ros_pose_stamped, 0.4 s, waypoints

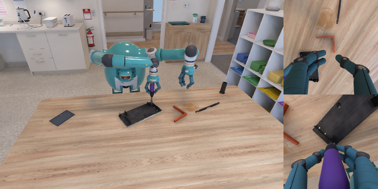R 389 183 905, -3 -1 -100, -26 -96 1, 24, tips 0 -20 144, 12 22 145, -12 20 145. L 521 379 1022, 0 0 -100, 91 41 0, 24, tips 0 21 145, 12 -20 147, -12 -20 147. Base. Camera 1442 -44 1586, -83 12 -55, 14 99 0
right_pose: {position: {x: 0.3886, y: 0.1830, z: 0.9054}, orientation: {x: 0.991, y: -0.133, z: -0.015, w: 0.005}}
right_gripper: {position: 0.0236}
right_thumb: {thumb_x: 0.0000, thumb_y: -0.0199, thumb_z: 0.1436}
right_index: {index_x: 0.0115, index_y: 0.0219, index_z: 0.1452}
right_middle: {middle_x: -0.0115, middle_y: 0.0198, middle_z: 0.1453}
left_pose: {position: {x: 0.5212, y: 0.3786, z: 1.0219}, orientation: {x: -0.545, y: -0.838, z: -0.001, w: 0.000}}
left_gripper: {position: 0.0238}
left_thumb: {thumb_x: 0.0000, thumb_y: 0.0209, thumb_z: 0.1453}
left_index: {index_x: 0.0115, index_y: -0.0200, index_z: 0.1465}
left_middle: {middle_x: -0.0115, middle_y: -0.0198, middle_z: 0.1467}
base: {forward: 0.0000, left: 0.0000, turn_left: 0.000}

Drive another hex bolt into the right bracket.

right_pose: {position: {x: 0.3888, y: 0.1826, z: 0.8968}, orientation: {x: 0.991, y: -0.134, z: -0.022, w: 0.004}}
right_gripper: {position: 0.0099}
right_thumb: {thumb_x: 0.0000, thumb_y: 0.0060, thumb_z: 0.1317}
right_index: {index_x: 0.0115, index_y: -0.0013, index_z: 0.1371}
right_middle: {middle_x: -0.0115, middle_y: -0.0012, middle_z: 0.1373}
left_pose: {position: {x: 0.5224, y: 0.3787, z: 1.0210}, orientation: {x: -0.545, y: -0.838, z: -0.001, w: 0.000}}
left_gripper: {position: 0.0240}
left_thumb: {thumb_x: 0.0000, thumb_y: 0.0221, thumb_z: 0.1455}
left_index: {index_x: 0.0115, index_y: -0.0201, index_z: 0.1465}
left_middle: {middle_x: -0.0115, middle_y: -0.0208, middle_z: 0.1467}
base: {forward: 0.0000, left: -0.0001, turn_left: 0.000}
